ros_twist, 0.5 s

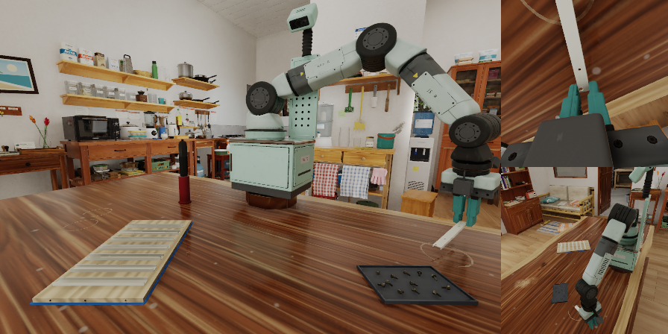R -12 551 54, -14 6 -99, -42 -91 0, 14. Camera 739 405 270, -82 -55 -16, -56 83 1

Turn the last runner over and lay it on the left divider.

twist: {linear: {x: 0.104, y: -0.142, z: 0.126}, angular: {x: 0.37, y: 0.82, z: 0.05}}
gripper: {position: 0.012}
